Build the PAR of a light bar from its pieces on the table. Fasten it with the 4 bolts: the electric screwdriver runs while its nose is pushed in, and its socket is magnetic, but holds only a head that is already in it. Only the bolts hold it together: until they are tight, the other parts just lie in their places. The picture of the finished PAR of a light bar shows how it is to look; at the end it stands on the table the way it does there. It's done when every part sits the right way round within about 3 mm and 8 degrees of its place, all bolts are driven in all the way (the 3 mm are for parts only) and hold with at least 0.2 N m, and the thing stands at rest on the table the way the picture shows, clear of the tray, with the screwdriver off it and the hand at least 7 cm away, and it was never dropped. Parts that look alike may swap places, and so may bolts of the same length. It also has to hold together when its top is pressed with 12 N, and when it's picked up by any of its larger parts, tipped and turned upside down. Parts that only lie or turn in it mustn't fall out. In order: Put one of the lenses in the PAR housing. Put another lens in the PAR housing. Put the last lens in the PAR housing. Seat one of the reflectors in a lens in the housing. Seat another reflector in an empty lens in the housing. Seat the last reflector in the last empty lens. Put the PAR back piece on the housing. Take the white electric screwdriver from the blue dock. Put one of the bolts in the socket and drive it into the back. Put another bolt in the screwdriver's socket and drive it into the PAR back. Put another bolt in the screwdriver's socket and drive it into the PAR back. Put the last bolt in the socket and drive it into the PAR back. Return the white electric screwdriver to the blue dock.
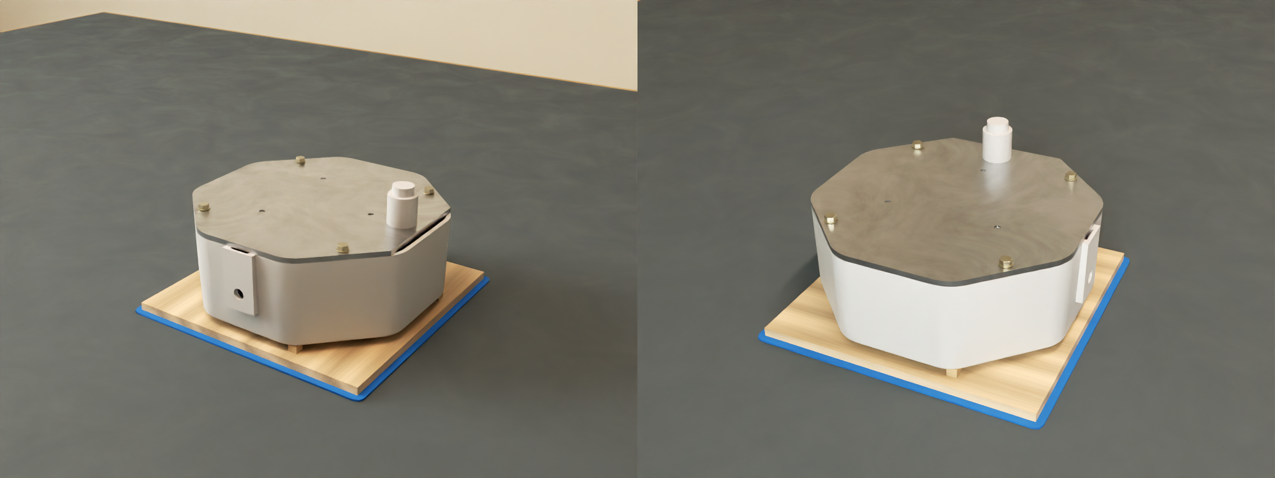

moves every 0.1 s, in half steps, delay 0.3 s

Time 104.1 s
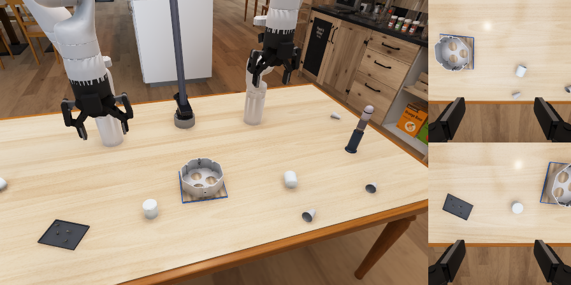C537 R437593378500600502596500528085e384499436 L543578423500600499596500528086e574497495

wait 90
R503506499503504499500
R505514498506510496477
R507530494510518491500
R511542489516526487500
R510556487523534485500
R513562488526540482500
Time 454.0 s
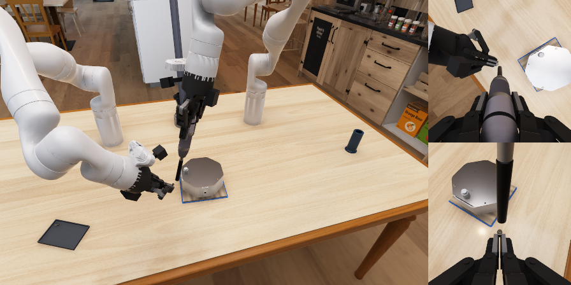C537 R473635373550575544567500426001e385535388 L485595385479596481537526589032e559514455

R507492503
R504492501
R504492501 L500498500501492503500
R504492501 L499498502506472507500
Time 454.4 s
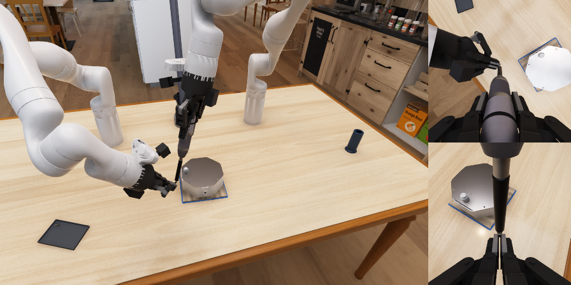C537 R475634375550575544567500426001e386534389 L484595385479596481537526589032e559514455

R503492503 L501500503510454508500
R503494503 L501500503512446509500
L502502501513444511500
L503504499513444511500
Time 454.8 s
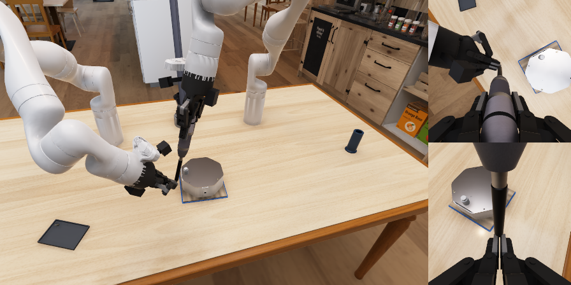C537 R475633375550575544567500426001e386533389 L484595385478596481529525592032e558513456

L500504500513444510500
L497504501512444509500
L500504500512446509500
L501504503513446510500
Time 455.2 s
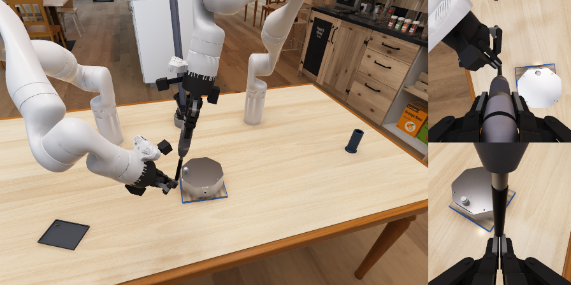C537 R475632375549575544567500426001e387533389 L485595385478596481488517598032e556511459

L502504501513446510500
L499504502513444511500
L499504502511446511500
L500504500512448509500
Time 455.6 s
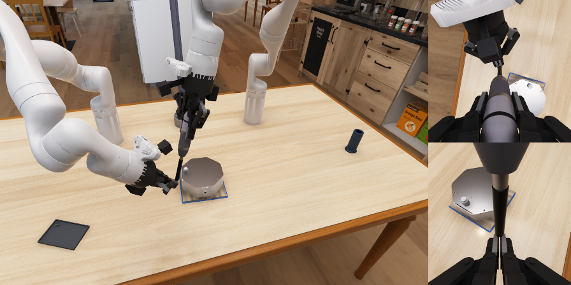C537 R476632375549575544567500426001e387533389 L485595385479596481450506586032e553509461

L500502500510458506500
hold
hold
L498504499498506499500
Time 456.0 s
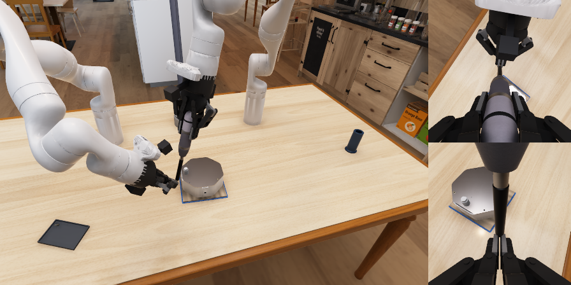C537 R475632375549575544567500426001e387533389 L485595385479596481421495561032e550508463

L498504499499508497500
L498504499499508497500
L498504499498506499500
hold
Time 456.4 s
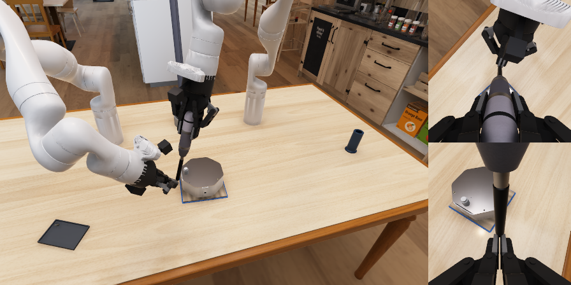C537 R475632375549575544567500426001e387533389 L486595385479596481416493553032e550508464

L500502500500504500500
hold
hold
hold
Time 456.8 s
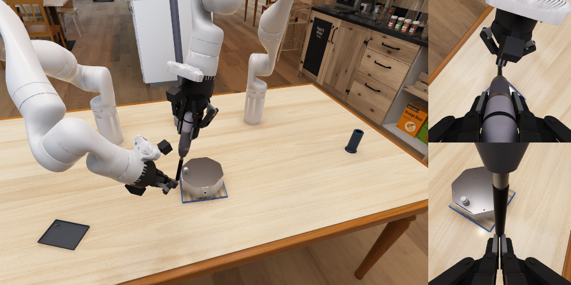C537 R475632375549575544567500426001e387533389 L485595385480596481418494556032e550508464

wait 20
R501494498 L499502502500500500500
R503492499500500500500 L499500502500498500500
R503492499 L500500500505480504500
L500502500510460508500
L500502500511448511500
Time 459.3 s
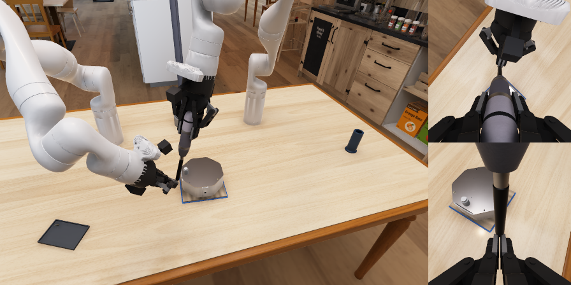C537 R475632375549575544567500426001e387533389 L485595385479596481418494557032e550508464

R500496500 L499502502511446511500
L498502499513446510500
L498502499513446510500
L498502499513444510500
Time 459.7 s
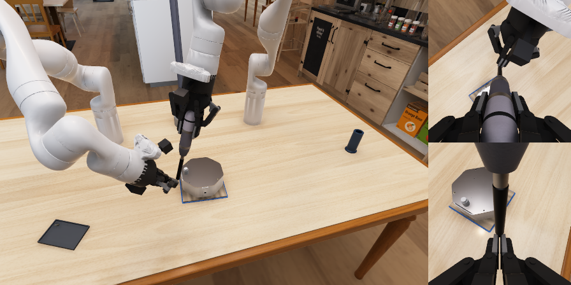C537 R476631375549575544567500426001e387532390 L486594385479596480407487535032e549507465

L500504500513444511500
L500504500513446511500
L497502501513446511500
L497500501512444509500
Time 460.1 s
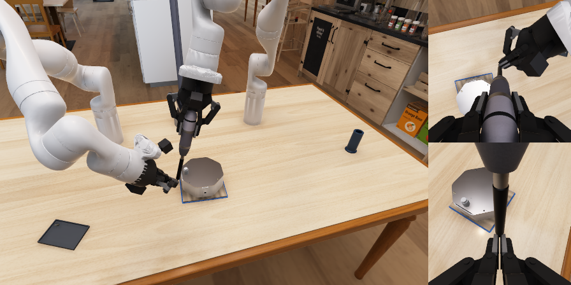C537 R476631375549575544567500426001e387532390 L486594385480596481403478494032e545506466

L497502501512444509500
L500502500513448510500
L501502498513452510500
L500500500509470506500
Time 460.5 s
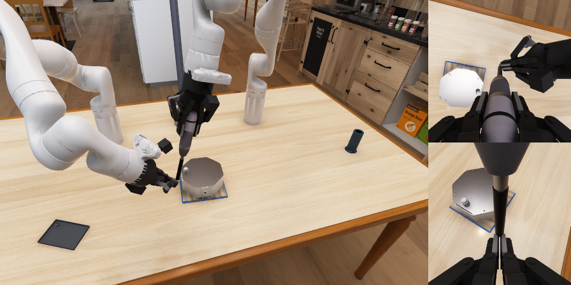C537 R476631375549575544567500426001e387532390 L487595385479596481415473455032e543506468

L499500502502490501500
L499502502498504499500
L500502500501508498500
L500500500501508498500
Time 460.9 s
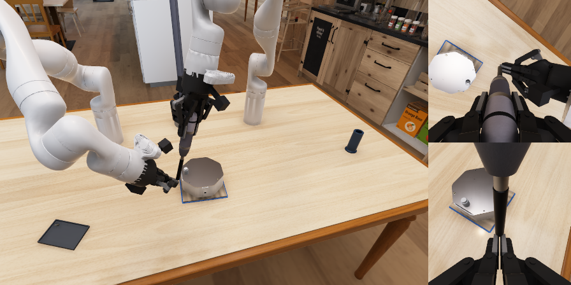C537 R476631375549575544567500426001e387532390 L487595385479596482436473428032e540506469

L500500500500506500500
L500502500500504500500
hold
hold
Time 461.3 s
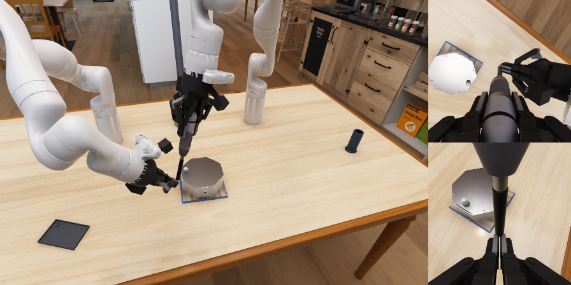C537 R476631375549575544567500426001e387532390 L487595385480596482433473431032e541506469

hold
hold
hold
hold
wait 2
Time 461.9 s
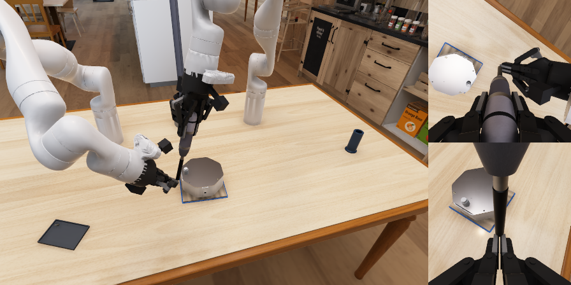C537 R476631375549575544567500426001e387532390 L487595385479596481432472432032e541505469

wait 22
R500498500500500500514
R500498500500500500509
hold
L501494498
hold
R493496495 L501488503
R487488489 L502484505
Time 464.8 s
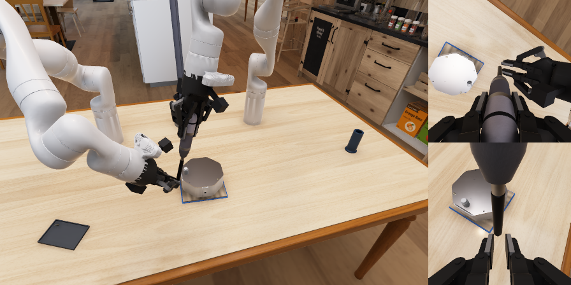C537 R476631375549575544567499426015e387532390 L487596385480596482432473432032e541506468

R475476482 L501486513504500495500
R465468480499500504505 L501500524510500487500
R440480478494502509500 L494532536519500479500
R419500483490502513500 L488560541524500473500
